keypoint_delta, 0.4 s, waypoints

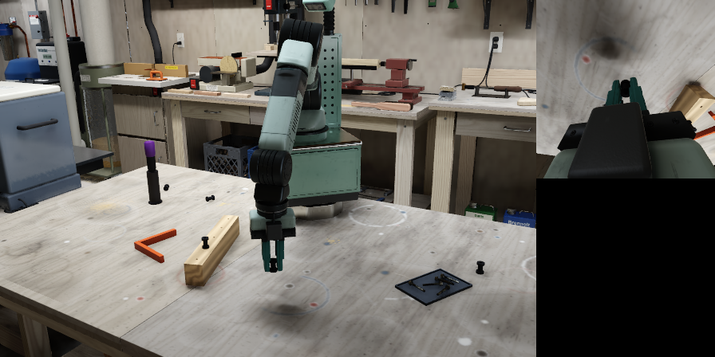R -7 539 1054, -1 100 1, -100 -1 -10, 17. Camera 627, -1 31 95, 100 3 0

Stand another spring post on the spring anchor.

R377486567476500505517500489
